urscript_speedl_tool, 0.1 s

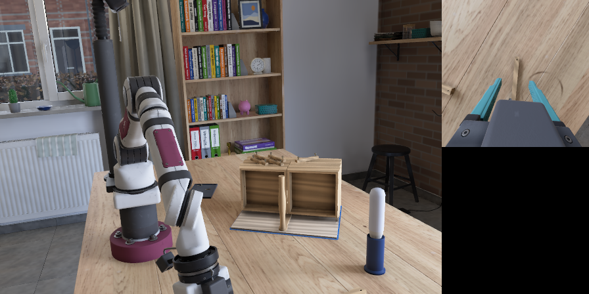R -27 459 504, 17 97 -19, -75 0 -67, 60. Camera 523, -1 23 97, 100 6 0

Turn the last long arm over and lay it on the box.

speedl(in_tool([-0.005, 0.000, 0.007, 0.00, 0.00, 0.00]), a=5)
rq_move(63)
